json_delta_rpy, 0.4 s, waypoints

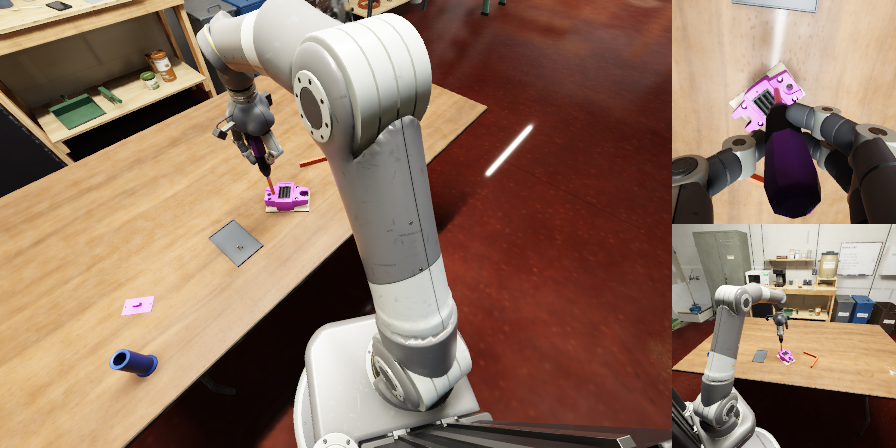R 619 225 216, 8 -2 -100, 76 64 5, 22, tips 0 -24 173, 30 10 175, 0 21 178, -30 99 175. Base. Camera 11 143 723, 56 -11 -82, -19 -98 0

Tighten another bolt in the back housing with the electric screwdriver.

{"arm": {"position": {"x": 6.0, "y": -6.1, "z": 0.1}, "rotation": {"roll": 3.3, "pitch": -0.6, "yaw": -0.3}, "grip": 0.04, "thumb": {"thumb_x": 0.0, "thumb_y": 21.7, "thumb_z": -9.7}, "index": {"index_x": 0.0, "index_y": -11.4, "index_z": -5.4}, "middle": {"middle_x": 0.0, "middle_y": -23.1, "middle_z": -8.7}, "ring": {"ring_x": 0.0, "ring_y": -0.2, "ring_z": 0.1}}}
